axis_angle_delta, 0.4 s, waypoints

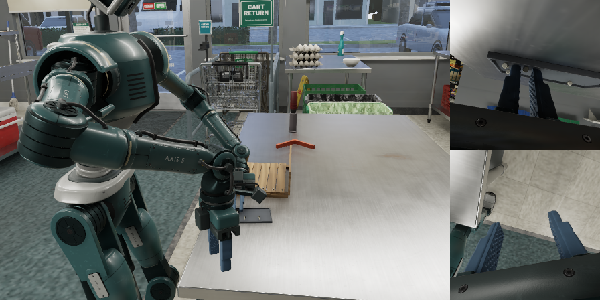R 375 -335 151, 0 0 -100, 50 -87 0, 56. L 359 158 18, 3 -80 -60, 100 3 0, 13. Base. Camera 496 -1068 631, -13 94 -32, 99 13 -2

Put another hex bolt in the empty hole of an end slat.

right position: 0.0 0.0 0.0; rotation: -0.41 -0.72 -0.55 0.1
left position: 0.0 0.0 0.0; rotation: 0.63 0.52 0.57 0.5; gripper: 0.0
base: 0.0 0.0 0.0
